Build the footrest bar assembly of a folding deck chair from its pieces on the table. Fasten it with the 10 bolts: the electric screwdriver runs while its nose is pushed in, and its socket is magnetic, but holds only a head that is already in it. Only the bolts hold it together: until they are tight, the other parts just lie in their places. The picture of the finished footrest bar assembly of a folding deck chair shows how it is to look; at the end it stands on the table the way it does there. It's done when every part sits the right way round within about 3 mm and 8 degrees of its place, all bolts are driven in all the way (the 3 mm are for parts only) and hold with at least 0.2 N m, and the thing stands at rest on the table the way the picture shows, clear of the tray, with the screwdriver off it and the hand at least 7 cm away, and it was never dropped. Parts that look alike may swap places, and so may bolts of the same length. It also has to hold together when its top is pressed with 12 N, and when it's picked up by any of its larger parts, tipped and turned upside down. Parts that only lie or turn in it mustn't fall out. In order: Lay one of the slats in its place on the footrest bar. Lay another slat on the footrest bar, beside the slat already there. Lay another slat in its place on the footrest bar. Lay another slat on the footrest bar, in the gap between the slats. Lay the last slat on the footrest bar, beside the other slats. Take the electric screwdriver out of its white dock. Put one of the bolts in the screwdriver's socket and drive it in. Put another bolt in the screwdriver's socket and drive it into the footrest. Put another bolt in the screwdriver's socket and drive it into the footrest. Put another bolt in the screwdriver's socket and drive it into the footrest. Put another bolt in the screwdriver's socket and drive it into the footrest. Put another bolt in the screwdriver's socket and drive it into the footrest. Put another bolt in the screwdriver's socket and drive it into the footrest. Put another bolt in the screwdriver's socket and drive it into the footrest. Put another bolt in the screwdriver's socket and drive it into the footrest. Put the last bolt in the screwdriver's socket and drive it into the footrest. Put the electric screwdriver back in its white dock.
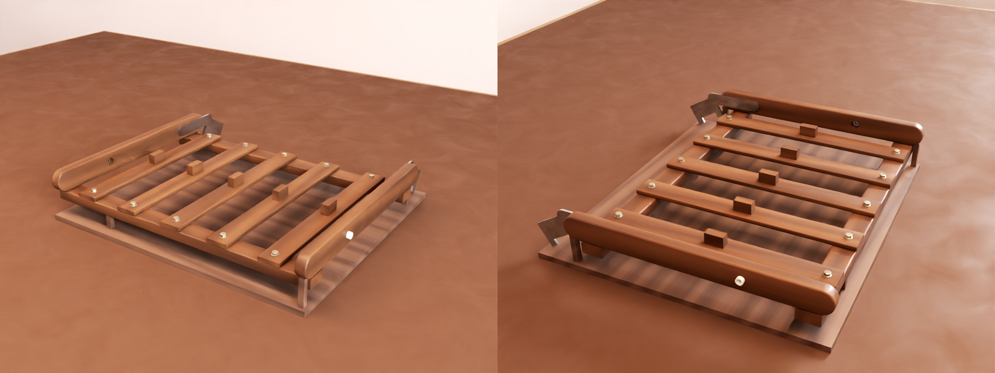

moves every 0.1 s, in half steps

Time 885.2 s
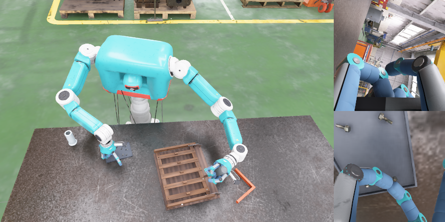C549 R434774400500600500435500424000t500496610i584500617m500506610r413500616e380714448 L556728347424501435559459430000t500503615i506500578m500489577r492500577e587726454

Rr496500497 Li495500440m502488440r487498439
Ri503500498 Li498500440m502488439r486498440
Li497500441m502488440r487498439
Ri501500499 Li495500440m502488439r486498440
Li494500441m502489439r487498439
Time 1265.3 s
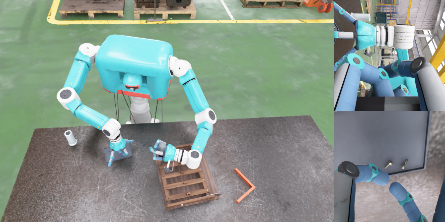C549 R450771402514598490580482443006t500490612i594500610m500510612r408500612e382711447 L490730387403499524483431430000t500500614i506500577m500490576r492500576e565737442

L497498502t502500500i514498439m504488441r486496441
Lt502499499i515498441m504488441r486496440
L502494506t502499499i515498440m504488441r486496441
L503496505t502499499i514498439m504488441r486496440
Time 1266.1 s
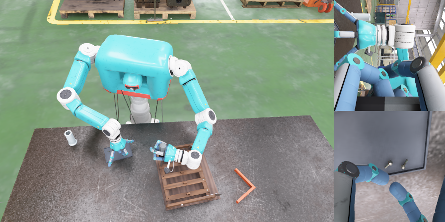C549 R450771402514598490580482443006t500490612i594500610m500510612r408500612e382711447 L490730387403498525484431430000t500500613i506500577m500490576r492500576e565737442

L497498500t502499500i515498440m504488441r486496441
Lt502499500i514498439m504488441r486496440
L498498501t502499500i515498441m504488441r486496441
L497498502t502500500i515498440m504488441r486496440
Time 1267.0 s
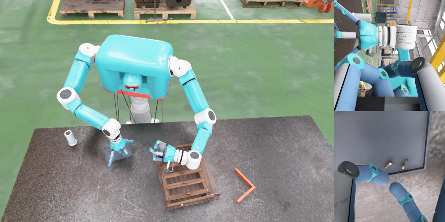C549 R450771402514598490580482443006t500490612i594500610m500510612r408500612e382711447 L490731387403499524483431430000t500500613i506500577m500490576r492500576e565737442

Lt502500500i515498440m504488441r486496440
Lt502500500i514498439m504488441r486496441
Lt502500500i515498441m504488441r486496440
Lt502500500i515498440m504488441r486496441
Lt502500499i514498439m504488441r486496440
Lt502499499i515498441m504488441r486496441
Lt502499500i515498440m504488441r486496440
Lt502499500i514498439m504488441r486496441
Lt502499500i515498441m504488441r486496440
Lt502500500i515498440m504488441r486496441
Lt502500500i514498439m504488441r486496440
Lt502500500i515498441m504488441r486496441
Lt502500500i515498440m504488441r486496440
Lt502500500i514498439m504488441r486496441
Lt502500500i515498441m504488441r486496440
Lt502500500i515498440m504488441r486496441
Lt502500500i514498439m504488441r486496440
Lt502500500i515498441m504488441r486496441
Lt502500500i515498440m504488441r486496440
Lt502499499i514498439m504488441r486496441
Lt502499499i515498441m504488441r486496440
Lt502499499i515498440m504488441r486496441
Lt502500500i514498439m504488441r486496440
Lt502500500i515498441m504488441r486496441
Lt502500500i515498440m504488441r486496440
Lt502500500i514498439m504488441r486496441
Lt502499500i515498441m504488441r486496440
Lt502499500i515498440m504488441r486496441
L501500502t502499500i514498439m504488441r486496440
Lt502500500i515498441m504488441r486496441
L501502502t502500500i515498440m504488441r486496440
Lt502500500i514498439m504488441r486496441
L501502502t502500500i515498441m504488441r486496440
L500502500t502500500i515498440m504488441r486496441
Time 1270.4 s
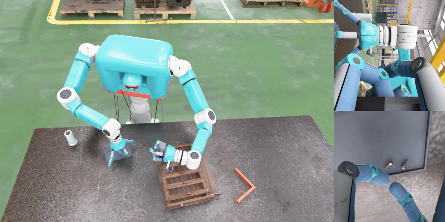C549 R450771402514598490580482443006t500490612i594500610m500510612r408500612e382711447 L490732387403499524483431430000t500500614i506500577m500490576r492500576e565737442

Lt502500500i514498439m504488441r486496440
L501502502t502500500i515498441m504488441r486496441
Lt502500500i515498441m504488441r486496440
Lt502500500i514498439m504488441r486496441
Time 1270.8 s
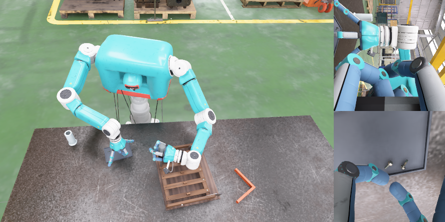C549 R450771402514598490580482443006t500490612i594500610m500510612r408500612e382711447 L490732387403500524483431430000t500500614i506500577m500490576r492500576e565738442

L503502500t502500500i515498441m504488441r486496440
Lt502500499i515498441m504488441r486496441
Lt502499499i514498439m504488441r487496440
Lt502499500i515498441m504488441r486496441
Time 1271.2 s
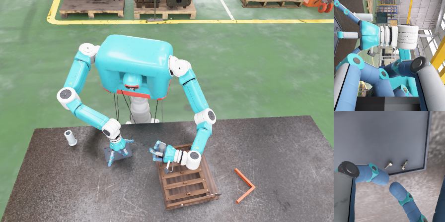C549 R450771402514598490580482443006t500490612i594500610m500510612r408500612e382711447 L490732387403499524483431430000t500500613i506500577m500490576r492500576e565738442

L501502502t502499500i515498441m504488441r487496440
Lt502500500i514498439m504488441r486496441
Lt502500500i515498441m504488441r486496440
L502502499t502500500i515498441m504488441r486496441
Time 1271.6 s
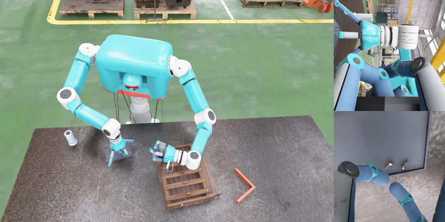C549 R450771402514598490580482443006t500490612i594500610m500510612r408500612e382711447 L490732387403499524483431430000t500500613i506500577m500490576r492500576e565738442

Lt502499500i514498439m504488441r487496440
L501502502t502499500i515498441m504488441r486496441
Lt502499499i515498441m504488441r487496440
L503502500t502500499i514498439m504488441r486496441
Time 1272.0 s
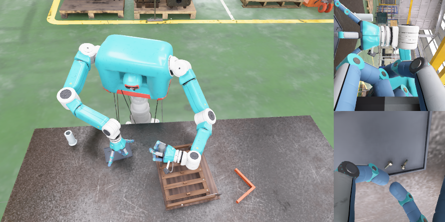C549 R450771402514598490580482443006t500490612i594500610m500510612r408500612e382711447 L490732387403500524483431430000t500499614i506500577m500490576r492500576e565738442

Lt502500500i515498441m504488441r486496440
Lt502500500i515498441m504488441r486496441
Lt502500500i514498439m504488441r487496440
L501502502t502500500i515498441m504488441r486496441
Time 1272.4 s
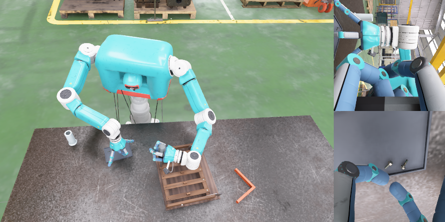C549 R450771402514598490580482443006t500490612i594500610m500510612r408500612e382711447 L490733387403499524483431430000t500500613i506500577m500490576r492500576e565738442

Lt502500500i515498441m504488441r487496440
Lt502500500i514498439m504488441r486496441
L503502500t502499500i515498441m504488441r486496440
Lt502499500i515498441m504488441r486496441
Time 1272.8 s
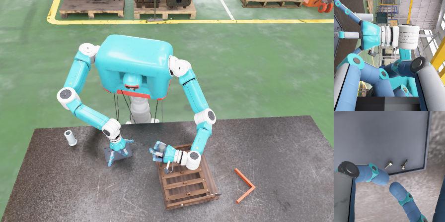C549 R450771402514598490580482443006t500490612i594500610m500510612r408500612e382711447 L490733387403500524483431430000t500500613i506500577m500490576r492500576e565738442

Lt502499500i514498439m504488441r487496440
L500502500t502500499i515498441m504488441r486496441
Lt502500499i515498441m504488441r487496440
L503502500t502500500i514498439m504488441r486496441
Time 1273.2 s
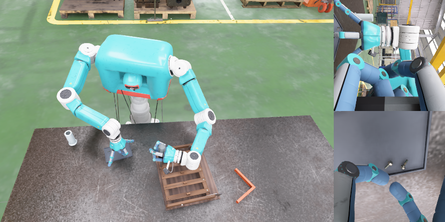C549 R450771402514598490580482443006t500490612i594500610m500510612r408500612e382711447 L490733387403500524483431430000t500500613i506500577m500490576r492500576e564738442

L503502500t502500500i515498441m504488441r486496440
Lt502500500i515498441m504488441r486496441
Lt502499500i514498439m504488441r487496440
Lt502499500i515498441m504488441r486496441
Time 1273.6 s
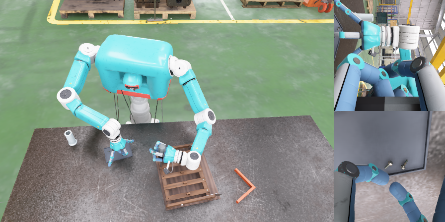C549 R450771402514598490580482443006t500490612i594500610m500510612r408500612e382711447 L490733387403499524483431430000t500500613i506500577m500490576r492500576e564738442

L501502502t502499500i515498441m504488441r487496440
Lt502499500i514498439m504488441r486496441
L501502502t502500500i515498441m504488441r487496440
Lt502500499i515498441m504488441r486496441
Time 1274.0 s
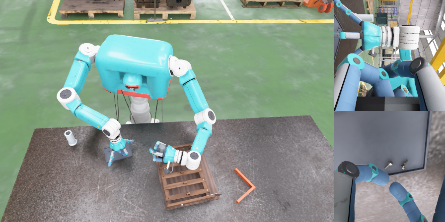C549 R450771402514598490580482443006t500490612i594500610m500510612r408500612e382711447 L490733387403500524483431430000t500499614i506500577m500490576r492500576e565738442

Lt502500499i514498439m504488441r487496440
Lt502500500i515498441m504488441r486496441
Lt502500500i515498441m504488441r487496440
Lt502500500i514498439m504488441r486496441e502496499
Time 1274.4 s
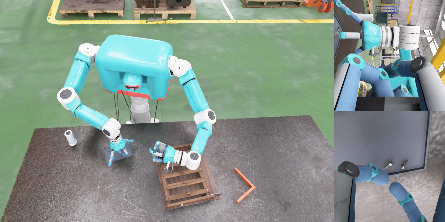C549 R450771402514598490580482443006t500490612i594500610m500510612r408500612e382711447 L490733387403500524483431430000t500500613i506500577m500490576r492500576e565738442

Lt502499500i515498441m504488441r487496440
Lt502499500i515498441m504488441r486496441
Lt502499500i514498439m504488441r487496440
Lt502500500i515498441m504488441r486496441
Lt502500500i515498441m504488441r487496440
Lt502500500i514498439m504488441r486496441
Lt502500500i515498441m504488441r487496440
Lt502500500i515498441m504488441r486496441
